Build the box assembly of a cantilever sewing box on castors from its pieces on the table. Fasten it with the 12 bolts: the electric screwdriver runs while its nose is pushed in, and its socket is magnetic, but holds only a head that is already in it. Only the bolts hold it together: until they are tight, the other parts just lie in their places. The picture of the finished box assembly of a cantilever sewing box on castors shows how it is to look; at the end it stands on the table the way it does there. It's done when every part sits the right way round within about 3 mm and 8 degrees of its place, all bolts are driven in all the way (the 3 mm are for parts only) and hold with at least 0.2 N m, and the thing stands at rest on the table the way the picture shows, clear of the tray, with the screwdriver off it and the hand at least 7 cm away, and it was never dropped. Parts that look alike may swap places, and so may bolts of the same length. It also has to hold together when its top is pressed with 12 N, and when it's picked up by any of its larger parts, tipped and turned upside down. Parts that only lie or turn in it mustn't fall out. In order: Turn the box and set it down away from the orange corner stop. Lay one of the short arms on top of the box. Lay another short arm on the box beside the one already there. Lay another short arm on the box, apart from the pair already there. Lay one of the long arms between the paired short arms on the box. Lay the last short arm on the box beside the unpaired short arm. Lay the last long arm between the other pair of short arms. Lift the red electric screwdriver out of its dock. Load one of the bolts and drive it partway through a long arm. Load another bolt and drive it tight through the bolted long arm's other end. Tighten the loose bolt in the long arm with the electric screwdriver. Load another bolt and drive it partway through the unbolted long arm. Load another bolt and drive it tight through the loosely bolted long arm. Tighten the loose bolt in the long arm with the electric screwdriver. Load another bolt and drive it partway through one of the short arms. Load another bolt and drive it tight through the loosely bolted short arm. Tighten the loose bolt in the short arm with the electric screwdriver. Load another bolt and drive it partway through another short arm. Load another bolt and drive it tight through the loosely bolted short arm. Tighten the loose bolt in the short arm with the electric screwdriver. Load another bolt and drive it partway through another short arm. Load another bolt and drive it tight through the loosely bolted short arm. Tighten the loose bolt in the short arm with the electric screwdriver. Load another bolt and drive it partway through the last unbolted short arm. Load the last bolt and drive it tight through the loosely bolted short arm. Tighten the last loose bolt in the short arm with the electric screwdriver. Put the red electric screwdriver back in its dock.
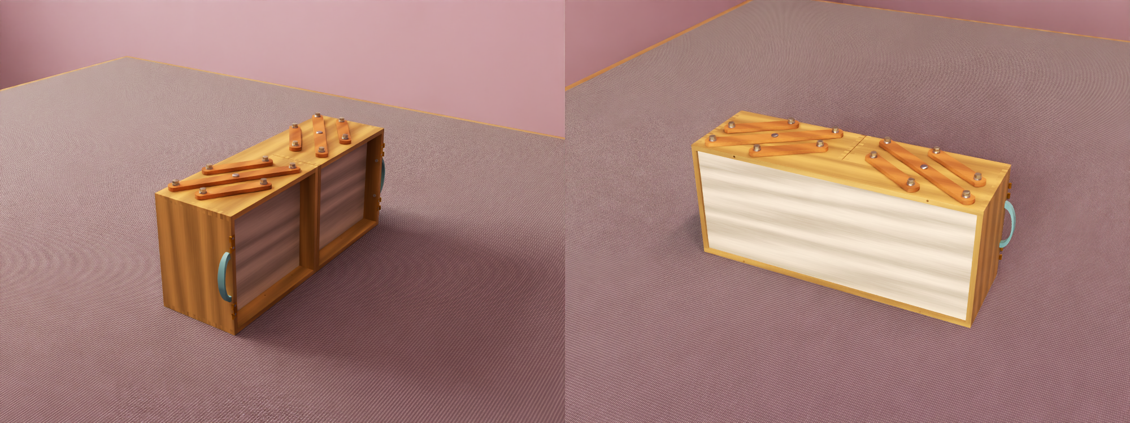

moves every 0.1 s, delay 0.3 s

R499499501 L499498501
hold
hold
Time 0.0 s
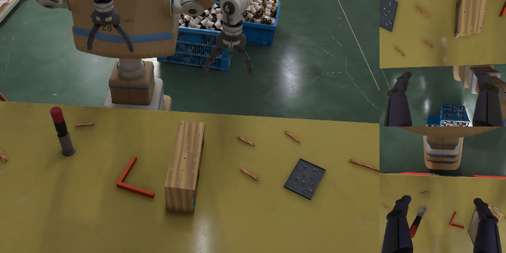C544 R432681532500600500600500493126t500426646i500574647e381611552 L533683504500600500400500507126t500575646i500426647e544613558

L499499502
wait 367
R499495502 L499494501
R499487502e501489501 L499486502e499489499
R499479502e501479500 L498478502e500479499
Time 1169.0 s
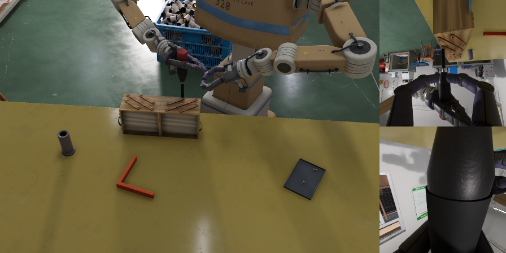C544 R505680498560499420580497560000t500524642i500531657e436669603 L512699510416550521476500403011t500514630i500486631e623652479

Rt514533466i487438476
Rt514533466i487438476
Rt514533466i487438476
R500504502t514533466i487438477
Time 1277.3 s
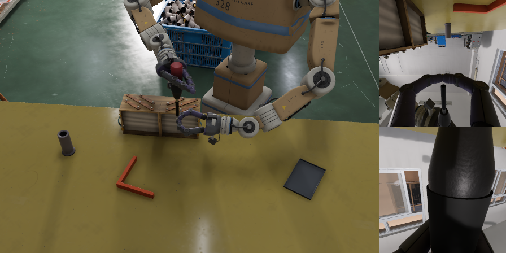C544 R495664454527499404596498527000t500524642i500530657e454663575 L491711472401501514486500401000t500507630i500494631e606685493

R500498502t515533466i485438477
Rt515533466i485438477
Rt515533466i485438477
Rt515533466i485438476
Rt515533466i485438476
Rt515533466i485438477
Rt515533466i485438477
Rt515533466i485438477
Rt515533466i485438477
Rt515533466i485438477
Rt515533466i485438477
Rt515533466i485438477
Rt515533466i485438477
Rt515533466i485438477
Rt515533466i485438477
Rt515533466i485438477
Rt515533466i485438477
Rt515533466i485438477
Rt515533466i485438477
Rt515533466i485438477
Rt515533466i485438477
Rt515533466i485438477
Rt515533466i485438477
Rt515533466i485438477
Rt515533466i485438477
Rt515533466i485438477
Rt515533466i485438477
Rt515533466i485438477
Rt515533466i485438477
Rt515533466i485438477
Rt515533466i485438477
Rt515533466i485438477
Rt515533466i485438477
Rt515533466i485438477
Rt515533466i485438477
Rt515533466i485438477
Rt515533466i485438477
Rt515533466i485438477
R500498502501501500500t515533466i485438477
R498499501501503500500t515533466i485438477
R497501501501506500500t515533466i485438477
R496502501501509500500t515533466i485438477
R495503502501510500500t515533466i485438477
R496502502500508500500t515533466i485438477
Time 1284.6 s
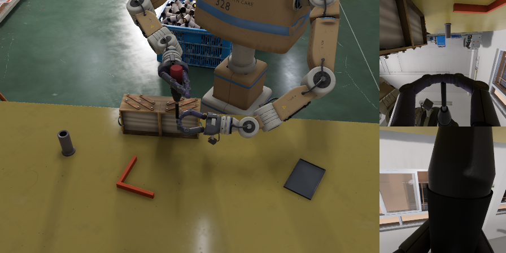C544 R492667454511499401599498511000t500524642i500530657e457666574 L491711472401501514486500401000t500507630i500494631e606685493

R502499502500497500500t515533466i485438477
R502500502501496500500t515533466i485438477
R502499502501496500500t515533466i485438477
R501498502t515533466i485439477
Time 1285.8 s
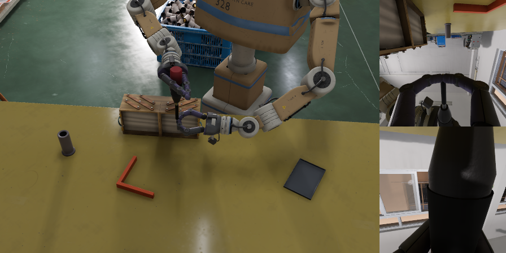C544 R492668454511499401599498511000t500524642i500531657e457667574 L491711472401501514486500401000t500507630i500494631e606685493

R501498502500498500500t515533466i485439477
R501498502501496500500t515533466i485439477
R502498501501495500500t515533466i484439477
Rt515533466i484439477
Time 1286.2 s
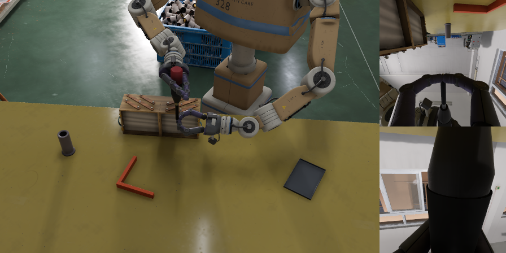C544 R491668454506499400600498506000t500524642i500531657e458668574 L491711472401501514486500401000t500507630i500494631e606686493

R501499502t515533466i484439477
Rt515533466i484439477
R500498502t515533466i484439477
R499495502t515533466i484439477
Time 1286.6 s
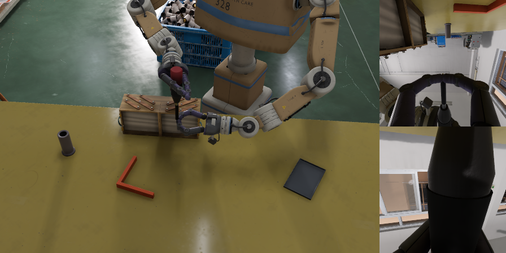C544 R492668454511499401599498511000t500524642i500531657e457667575 L491711472401501514486500401000t500507630i500494631e606686493

R499493502t515533466i484439477
R500491501t515533466i484439477
R500490501t515533466i484439477
R501490502t515533466i484439477
R501492502t515533466i484439477 Lt500498498
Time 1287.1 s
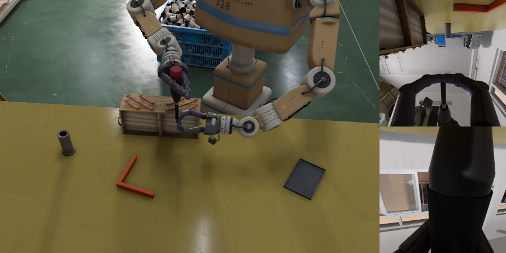C544 R492668454511499401599498511000t500524642i500531657e457667575 L491711472401501514486500401000t500507630i500494631e606685493

R501494502t515533466i484439477 Lt500499500i500502499
Rt515533466i484439477
R500498502t515533466i484439477
Rt515533466i484439477 Li500502499
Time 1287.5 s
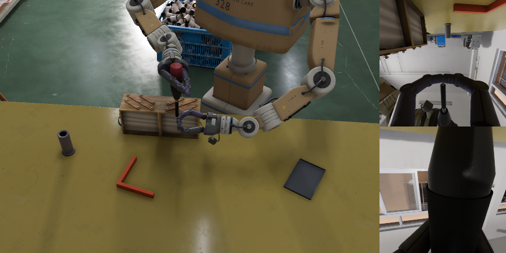C544 R492665454511499401599498511000t500524642i500531657e456665574 L491711472401501514486500401000t500506629i500495630e606685493

Rt515533466i484439477
Rt515533466i484439477
Rt515533466i484439477
Rt515533466i484439477
Rt515533466i484439477
Rt515533466i484439477
Rt515533466i484439477
Rt515533466i484439477
Rt515533466i484439477
Rt515533466i484439477
Rt515533466i484439477
Rt515533466i484439477
Rt515533466i484439477
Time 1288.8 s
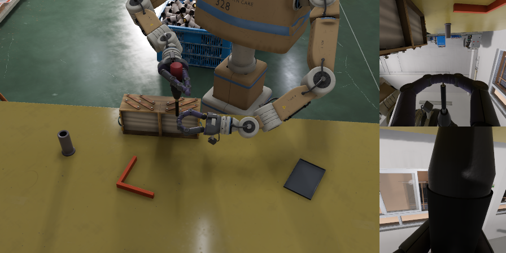C544 R492665454511499401599498511000t500524642i500531657e456665574 L491711472401501514486500401000t500506629i500495630e606685493

Rt515533466i484439477
Rt515533466i484439477
Rt515533466i484439477
Rt515533466i484439477
Rt515533466i484439477
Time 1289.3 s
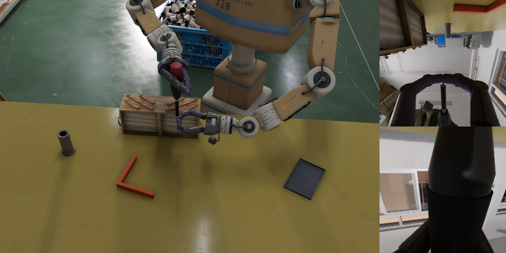C544 R492665454511499401599498511000t500524642i500531657e456665574 L491711472401501514486500401000t500506629i500495630e606685493

Rt515533466i484439478
Rt515533466i484439478
Rt515533466i484439478
Rt515533466i484439478
Rt515533466i484439478
Rt515533466i484439478
Rt515533466i484439478
Rt515533466i484439478
Rt515533466i484439478
Rt515533466i484439478
Rt515533466i484439478
Rt515533466i484439478
Rt515533466i484439478
Rt515533466i484439478
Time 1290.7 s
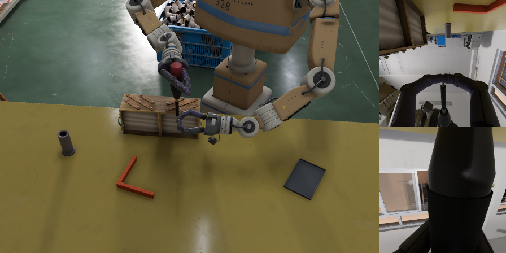C544 R492665454511499401599498511000t500524642i500531657e456665574 L491711472401501514486500401000t500506629i500495630e606685493

Rt515533466i484439477
Rt515533466i484439477
Rt515533466i484439478
Rt515533466i484439478
Rt515533466i484439478
Rt515533466i484439478
Rt515533466i484439478
Rt515533466i484439478
Rt515533466i484439478
Rt515533466i484439478
Rt515533466i484439478
Rt515533466i484439478
Rt515533466i484439478
Rt515533466i484439478
Rt515533466i484439478
Rt515533466i484439478
Rt515533466i484439478
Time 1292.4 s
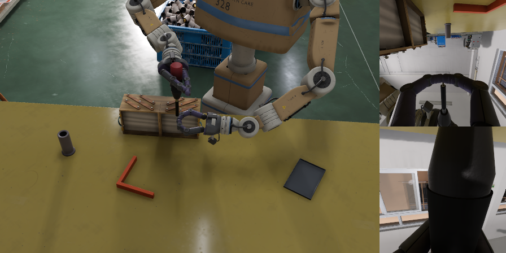C544 R492665454511499401599498511000t500524642i500531657e456665574 L491711472401501514486500401000t500506629i500495630e606685493

Rt515533466i484439477
Rt515533466i484439477
Rt515533466i484439478
Rt515533466i484439478
Rt515533466i484439478
Rt515533466i484439478
Rt515533466i484439478
Rt515533466i484439478
Rt515533466i484439478
Rt515533466i484439478
Rt515533466i484439478
Rt515533466i484439478
Rt515533466i484439478 Lt500502500i500500499
Rt515533466i484439478 Lt500504501i500496500
Rt515533466i484439478 Lt500506501i500494500
Rt515533466i484439478 Li500494501
Rt515533466i484439478
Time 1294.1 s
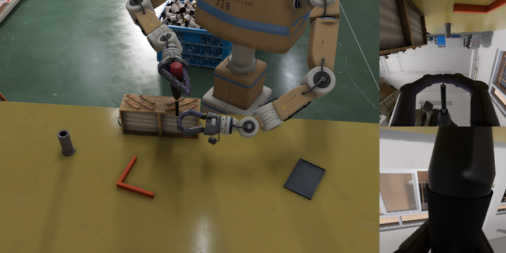C544 R492665454511499401599498511000t500524642i500531657e456665574 L491711472401501514486500401000t500507629i500495630e606685493

Rt515533466i484439477
Rt515533466i484439477
Rt515533466i484439478 L501498502t500502500i500497500
Rt515533466i484439478 L503498501
Rt515533466i484439478 L506498501t500502500
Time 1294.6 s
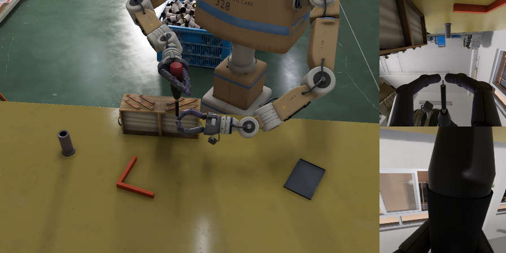C544 R492665454511499401599498511000t500524642i500531657e456665574 L491711472401501514486500401006t500512630i500489631e606685493

R501498504t515533466i484439478 L510498501
R503499507t515533466i484439478 L514497503499500499500
R506501513t515533466i484439478 L519494508499501496500
R509503520t515533466i484439478 L523491513499502493500
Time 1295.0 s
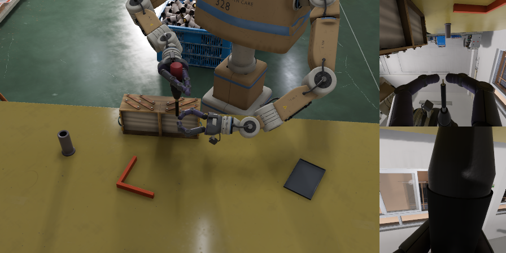C544 R492665454511499401599498511000t500524642i500531657e456665574 L492711472401501514486500401010t500514630i500486631e607686493

R512505528t515533466i484439478e490506511 L527489520498502489500
R515507533t515533466i484439478 L529487526497503487500
R517508534t515533466i484439478 L531485531496504485500
R518509534t515533466i484439478 L531484532496504484500e528469490
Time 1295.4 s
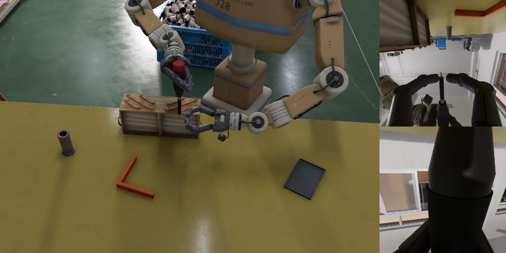C544 R494666459511499401599498511000t500524642i500531657e454667577 L499709475401506515485500401011t500514630i500486631e617684491

R518508534t515533466i484439478 L531484533496504483500
R517509534501499500500t515533466i484439478 L529484531497505484500
R515509529t515533466i484439478 L524487528497504486500
R511509523t515533466i484439478 L519489522498503488500
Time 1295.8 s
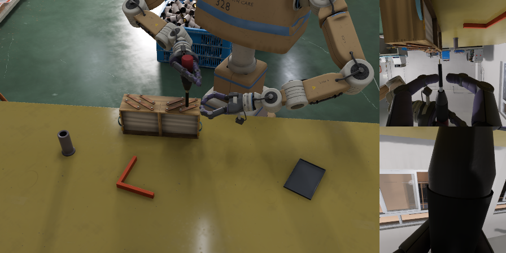C544 R501670472511499401599498511000t500524642i500531657e451672582 L512705487405527517482499402011t500514630i500486631e633674488

R508508515t515533466i484439477 L513492515499503492500
R505506508t515533466i484439477 L507494509499502495500
R502504504t515533466i484439478
Rt515533466i484439478e499498499
